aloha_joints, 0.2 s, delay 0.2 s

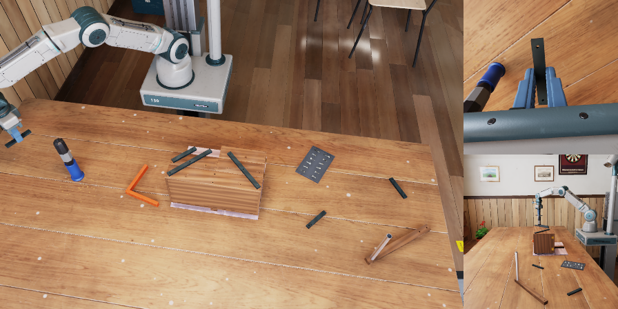R joints 31 47 -16 61 12 74 -15, 561 -409 958, 0 -1 -100, -51 -86 1, 13. Torso joints 454. Base. Camera 1256 423 1937, -60 -9 -80, -15 99 0
[0.545, 0.812, -0.280, 1.056, 0.208, 1.292, -0.266, 0.12, 0.454, 0.000, 0.000, 0.000]

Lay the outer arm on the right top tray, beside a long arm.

[0.387, 0.633, -0.294, 1.248, 0.177, 1.290, -0.108, 0.00, 0.454, 0.000, 0.000, 0.000]
